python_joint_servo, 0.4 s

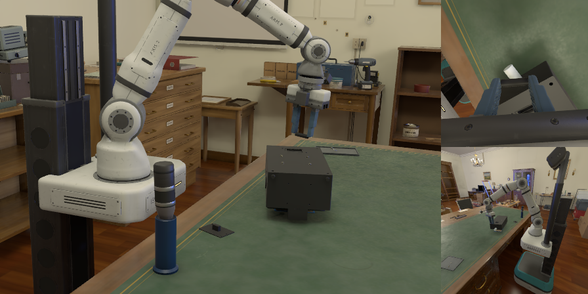R joints -24 21 102 2 62 -52, 505 212 157, -9 0 -100, 96 -25 -9, 38. Torso joints 380. Base. Camera 793 -1250 461, -33 91 -24, 94 35 3
arm.servo_j([-0.427, 0.371, 1.776, 0.042, 1.079, -0.910])
arm.gripper.move(0.038)
torso.move(0.380)
base.move(0.000, 0.000, 0.000)

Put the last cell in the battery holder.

arm.servo_j([-0.389, 0.346, 1.786, 0.023, 1.111, -1.234])
arm.gripper.move(0.026)
